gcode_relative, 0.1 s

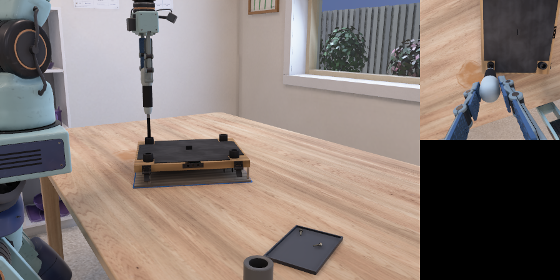R 421 321 276, 0 2 -100, -13 -99 -2, 35. Base. Camera -43 -867 375, 48 84 -24, 87 -50 -1

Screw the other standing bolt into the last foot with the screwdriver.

G91 G1 X0.3 Y0.6 Z-0.7 A0.0 B0.0 C0.0 S0.0
